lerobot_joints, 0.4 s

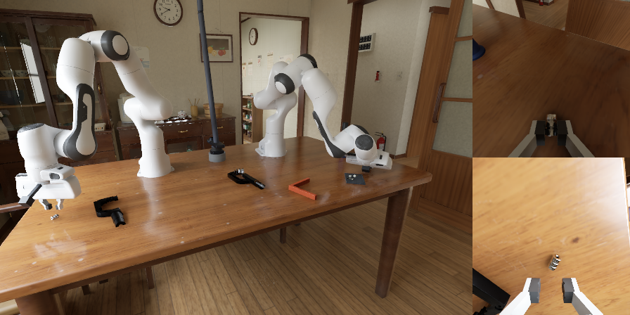R joints -46 23 -3 137 4 19 -29, 377 -736 811, 0 0 -100, -41 -91 0, 26. L joints 25 54 -44 119 -23 39 -51, 514 642 777, -40 68 -61, 87 50 0, 13. Camera 1354 -440 1218, -88 37 -30, 39 92 -3
{"right_j1.pos": -45.8, "right_j2.pos": 23.3, "right_j3.pos": -3.5, "right_j4.pos": 137.3, "right_j5.pos": 4.3, "right_j6.pos": 19.3, "right_j7.pos": -28.9, "right_grip.pos": 32, "left_j1.pos": 25.2, "left_j2.pos": 53.9, "left_j3.pos": -44.2, "left_j4.pos": 118.9, "left_j5.pos": -22.7, "left_j6.pos": 39.4, "left_j7.pos": -50.8, "left_grip.pos": 16}

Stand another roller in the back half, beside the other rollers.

{"right_j1.pos": -45.8, "right_j2.pos": 23.3, "right_j3.pos": -3.5, "right_j4.pos": 137.3, "right_j5.pos": 4.3, "right_j6.pos": 19.4, "right_j7.pos": -28.9, "right_grip.pos": 32, "left_j1.pos": 25.5, "left_j2.pos": 53.2, "left_j3.pos": -44.5, "left_j4.pos": 119.2, "left_j5.pos": -22.9, "left_j6.pos": 39.7, "left_j7.pos": -51.0, "left_grip.pos": 0}
